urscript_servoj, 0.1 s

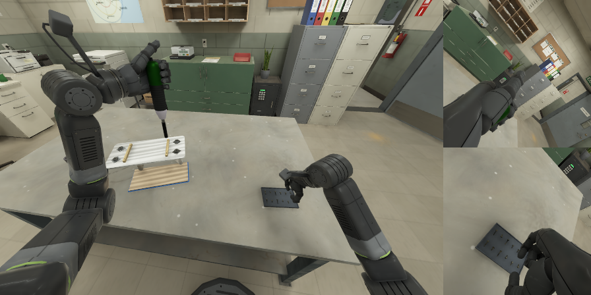R joints 32 28 -21 117 32 -107 25, 441 -203 873, -21 -3 -98, 97 13 -21, 14, tips 17 27 107, 17 67 108, 7 44 74, -10 40 66, -21 39 59. L joints 54 31 0 120 55 -74 96, 516 185 1279, 39 -92 -4, -92 -40 2, 0, tips 65 -95 79, 22 -46 82, 5 -44 81, -11 -42 80, -30 -51 80. Torso joints 278. Base. Head 7 38. Camera 104 12 1377, 75 10 -65, 13 -99 -1
servoj([0.5538, 0.4856, -0.3623, 2.0444, 0.5580, -1.8622, 0.4339]) # right
rq_move(218) # right
set_thumb([0.017, 0.027, 0.107]) # right
set_index([0.017, 0.067, 0.108]) # right
set_middle([0.007, 0.044, 0.074]) # right
set_ring([-0.010, 0.040, 0.066]) # right
set_little([-0.021, 0.039, 0.059]) # right
servoj([0.9352, 0.5359, -0.0005, 2.0866, 0.9534, -1.2871, 1.6745]) # left
rq_move(255) # left
set_thumb([0.065, -0.095, 0.079]) # left
set_index([0.022, -0.046, 0.082]) # left
set_middle([0.005, -0.044, 0.081]) # left
set_ring([-0.011, -0.042, 0.080]) # left
set_little([-0.030, -0.051, 0.080]) # left
set_torso([0.278])
set_base([0.000, 0.000, 0.0000])
set_head([0.1289, 0.6587])

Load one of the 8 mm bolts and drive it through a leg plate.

servoj([0.5404, 0.4873, -0.3662, 2.0403, 0.5505, -1.8442, 0.4322]) # right
rq_move(205) # right
set_thumb([0.017, 0.025, 0.107]) # right
set_index([0.017, 0.069, 0.108]) # right
servoj([0.9421, 0.5396, -0.0041, 2.0848, 0.9558, -1.2941, 1.6740]) # left
rq_move(254) # left
set_thumb([0.064, -0.096, 0.080]) # left
set_index([0.022, -0.046, 0.077]) # left
set_middle([0.005, -0.045, 0.077]) # left
set_ring([-0.011, -0.042, 0.077]) # left
set_little([-0.029, -0.051, 0.079]) # left
set_base([0.000, 0.000, 0.0001])
